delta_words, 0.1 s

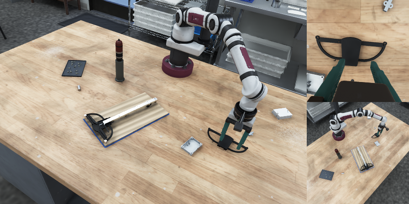R 340 650 549, 0 100 -1, 82 0 -57, 56. Camera 1448, 5 66 75, 100 -8 0

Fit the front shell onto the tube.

R left 3 down 1 away 11 tipaway 0
